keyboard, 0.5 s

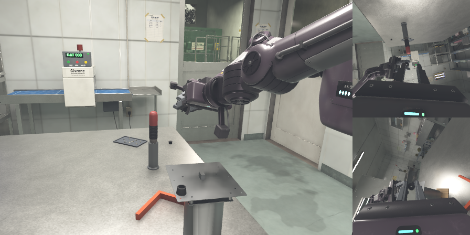R 12 141 719, -39 5 -92, -32 93 18, 18. L 33 134 631, -45 40 80, -89 -24 -38, 29. Base. Camera 447, 1 25 97, 100 -3 0

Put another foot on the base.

R> d6 r15 s39 k5 l1 x18
